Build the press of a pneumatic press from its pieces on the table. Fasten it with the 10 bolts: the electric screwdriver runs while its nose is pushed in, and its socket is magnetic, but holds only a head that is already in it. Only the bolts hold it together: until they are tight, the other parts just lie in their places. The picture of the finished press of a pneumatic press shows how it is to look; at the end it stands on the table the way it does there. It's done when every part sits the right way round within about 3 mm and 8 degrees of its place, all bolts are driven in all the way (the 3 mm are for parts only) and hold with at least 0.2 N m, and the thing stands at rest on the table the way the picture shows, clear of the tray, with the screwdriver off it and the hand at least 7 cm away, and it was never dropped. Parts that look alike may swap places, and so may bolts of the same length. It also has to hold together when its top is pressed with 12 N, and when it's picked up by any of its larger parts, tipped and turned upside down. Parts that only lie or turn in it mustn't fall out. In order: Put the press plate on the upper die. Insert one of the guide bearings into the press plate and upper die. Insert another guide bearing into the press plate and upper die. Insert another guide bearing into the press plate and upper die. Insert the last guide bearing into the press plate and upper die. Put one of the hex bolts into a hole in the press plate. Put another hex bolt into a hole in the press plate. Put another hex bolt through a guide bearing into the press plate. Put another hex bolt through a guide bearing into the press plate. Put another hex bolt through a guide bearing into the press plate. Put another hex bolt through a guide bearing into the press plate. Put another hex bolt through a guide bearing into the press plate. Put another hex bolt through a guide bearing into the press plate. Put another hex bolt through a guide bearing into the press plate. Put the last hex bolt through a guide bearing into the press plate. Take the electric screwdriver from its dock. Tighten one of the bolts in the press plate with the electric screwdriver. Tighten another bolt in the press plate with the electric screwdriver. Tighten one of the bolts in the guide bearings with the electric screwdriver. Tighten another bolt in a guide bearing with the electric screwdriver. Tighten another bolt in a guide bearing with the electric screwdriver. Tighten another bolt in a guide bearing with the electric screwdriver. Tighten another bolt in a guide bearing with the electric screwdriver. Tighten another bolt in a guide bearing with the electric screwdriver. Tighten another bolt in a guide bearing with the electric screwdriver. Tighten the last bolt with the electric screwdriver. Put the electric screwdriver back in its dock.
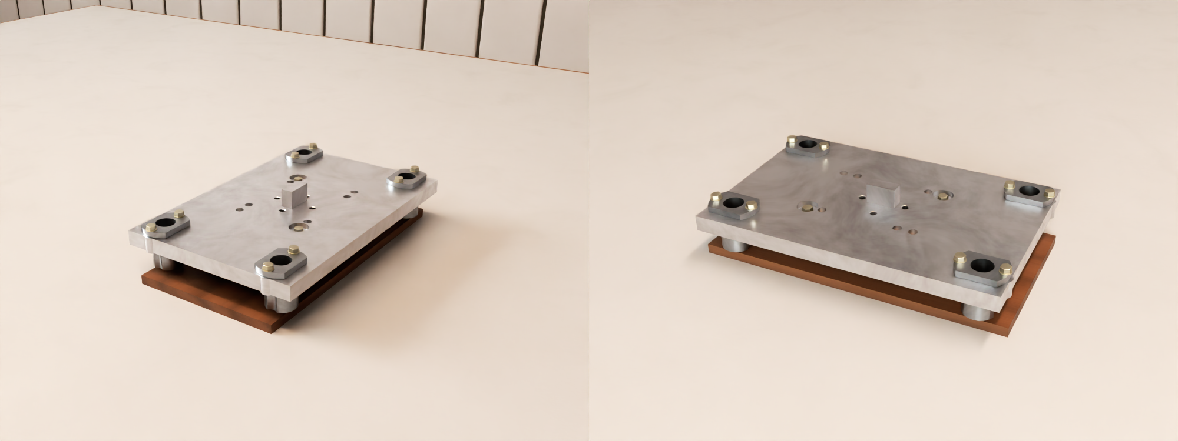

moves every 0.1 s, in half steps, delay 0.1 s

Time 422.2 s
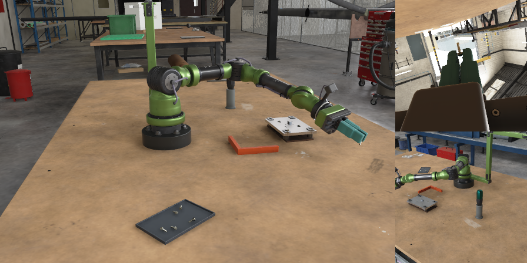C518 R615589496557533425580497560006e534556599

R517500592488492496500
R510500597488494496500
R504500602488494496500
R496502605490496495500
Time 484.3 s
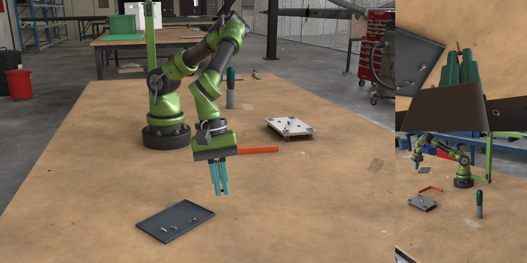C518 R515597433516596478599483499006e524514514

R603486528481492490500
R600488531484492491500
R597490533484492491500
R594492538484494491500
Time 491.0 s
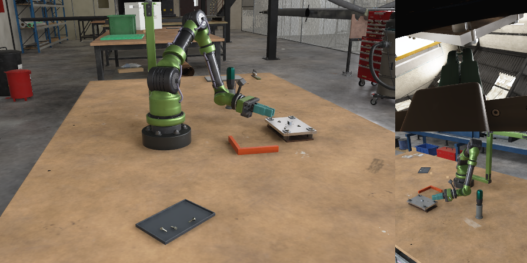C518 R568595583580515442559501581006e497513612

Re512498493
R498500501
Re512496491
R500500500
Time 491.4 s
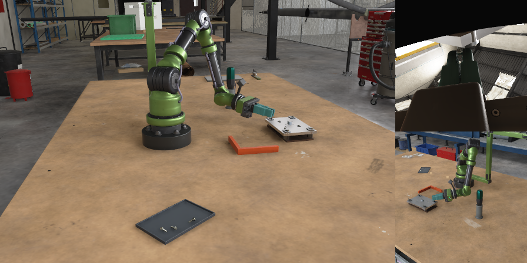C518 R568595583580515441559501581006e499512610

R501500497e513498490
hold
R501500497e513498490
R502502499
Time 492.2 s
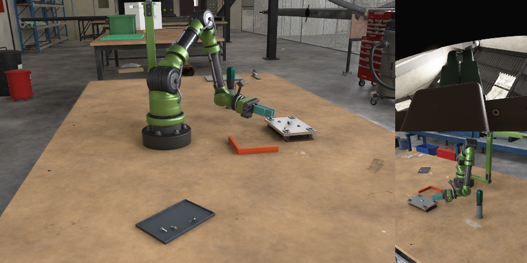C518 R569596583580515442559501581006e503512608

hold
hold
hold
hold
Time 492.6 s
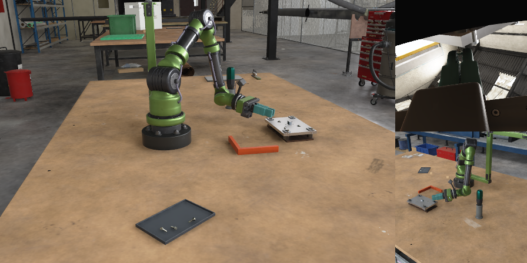C518 R568595583580515441559501581006e503511608

hold
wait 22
R499500498
hold
R499502498
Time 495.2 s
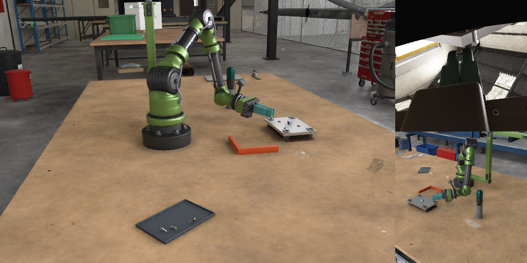C518 R568595583580515442559501581006e503511608

hold
hold
hold
R501504497
R499504498
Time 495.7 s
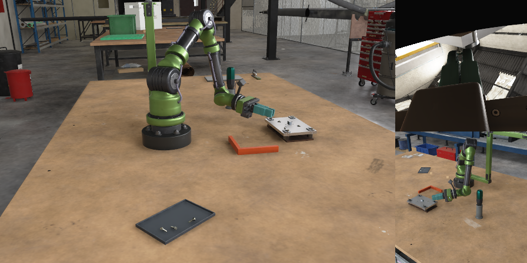C518 R568595583580515442559500581006e503511608

R499504498
hold
R499504498
hold
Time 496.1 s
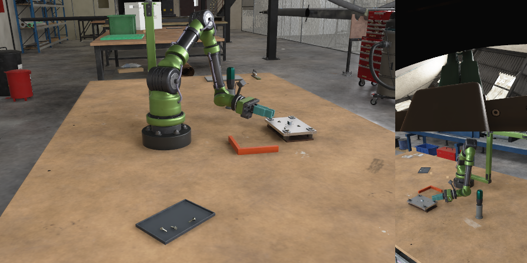C518 R568596583580515442559500581006e503512608

R499502498
R499504498
hold
hold
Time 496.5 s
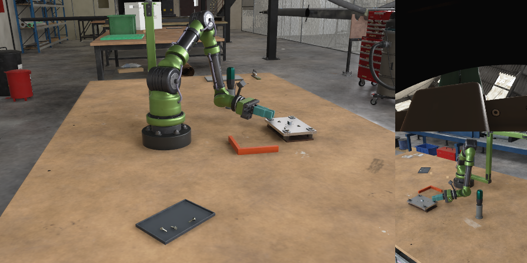C518 R568597583580515442559500581006e504512608

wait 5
R501502497498500501506
hold
R499500498500502500500
hold
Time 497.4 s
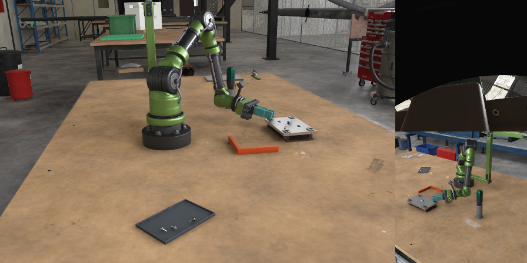C518 R568597583580515442559501581006e504513608

hold
hold
hold
hold
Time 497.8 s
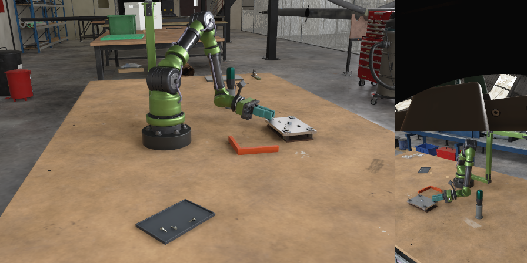C518 R568597582579515441559501580012e504513608

hold
hold
hold
hold
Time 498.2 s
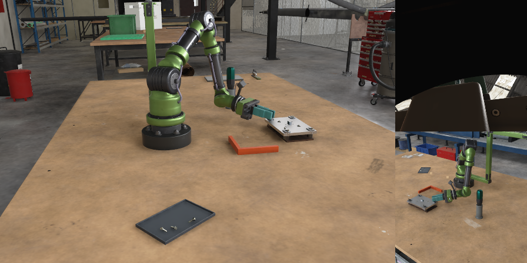C518 R568597582579515441559501580012e504513608

hold
hold
hold
hold
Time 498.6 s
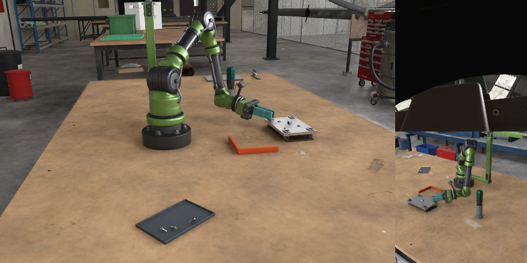C518 R568597582579515441559501580012e504513608

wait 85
R499496498
R500490496
R500482489502504499500
R499478477503510497510
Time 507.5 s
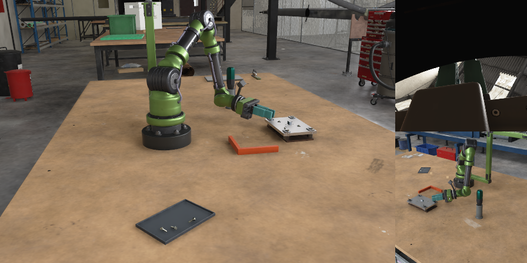C518 R568596582579515441559501580012e503512608

R498482458503518492500
R498488441505526490500
R496492424506536487500
R490494414506542483500
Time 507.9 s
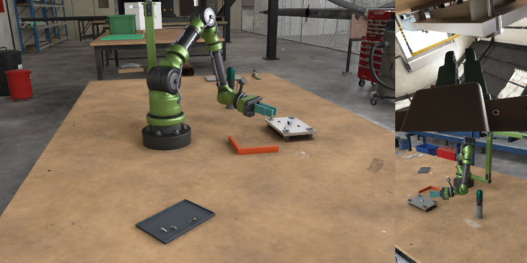C518 R568592573572514432569495572012e505510605

R483494408503542481500
R478494406503542481500
R471494410503544481500
R467494416501546480500
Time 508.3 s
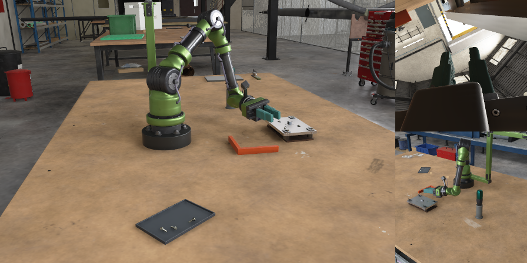C518 R565591554549508413587482547022e512512602

R463496422501546480500
R462496425500544478500e540512469
R458496431498544477500
R453498435496546478500
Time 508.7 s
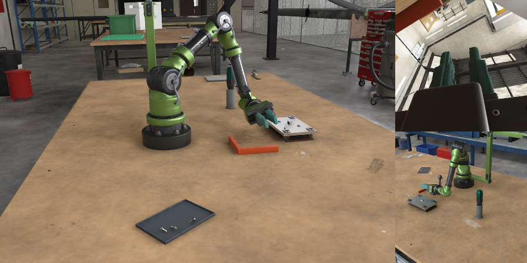C518 R558590538521505402593470519022e520514596

R449500441496546478500
R445500447495546476500
R443502449494546474500
R442500450494548474500
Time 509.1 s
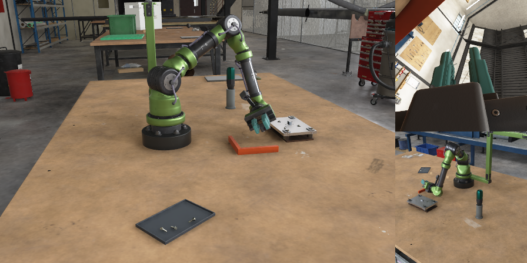C518 R548590524487501401588454488022e528517590

R439498455493548472500
R440496461493548472500
R442498467493548472500
R445500474491548471500
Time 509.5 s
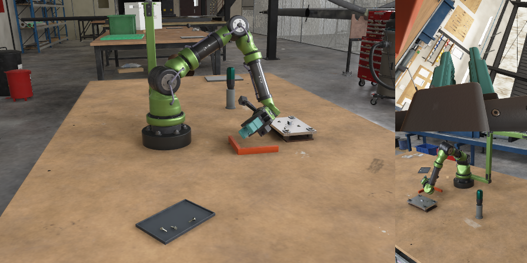C518 R533589512449503414564435459022e533517580

R448500482491548471500
R450500487493548471500
R455498490493548471500e499478442
R460498490492550473500
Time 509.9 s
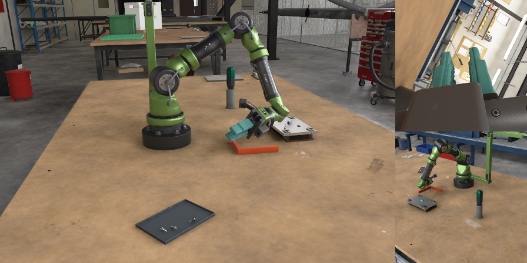C518 R523589508426511434535422447022e535515569

R462500496492550473500
R463500499492550473500
R468500500492546473500
R473500498491542478500
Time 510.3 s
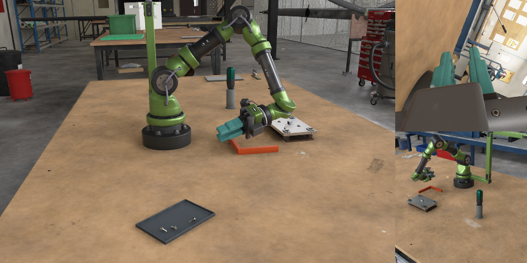C518 R513589507409528469492415447022e534510557

R480500497493538481500
R487500499494532485500
R491500499495526487500
R493500498496520491500
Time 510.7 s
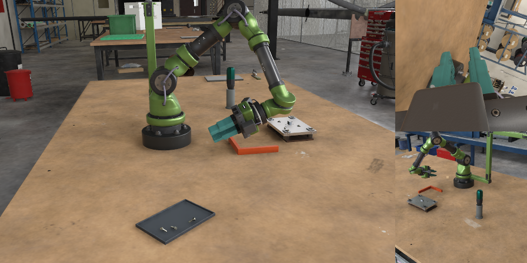C518 R508589506409541494465416459022e531506550

R495500498497516493500
R496502500498512494500
R497500499499506496500
R498500501499504498500
